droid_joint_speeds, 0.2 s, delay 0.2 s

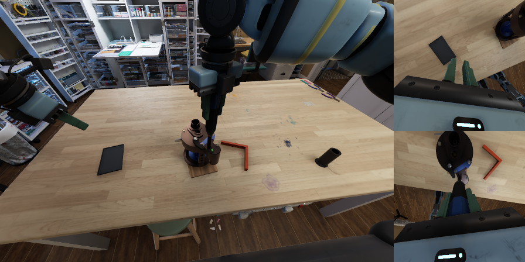R joints 139 24 -89 93 110 -98 48, 487 -82 311, -1 0 -100, 40 -92 0, 32. L joints 130 64 -83 110 96 -82 12, 521 296 275, 31 -22 -93, -57 -82 0, 17. Torso joints 382. Base. Head -6 45. Camera 204 -9 527, 70 -8 -71, -11 -99 0

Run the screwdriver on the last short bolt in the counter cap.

[0.02, -0.01, 0.01, -0.03, 0.01, -0.02, -0.01, 1.00, 0.00, 0.00, 0.00, 0.00, 0.00, 0.00, 0.00, 0.85, 0.000, 0.000, 0.000, 0.00, 0.00, 0.00]
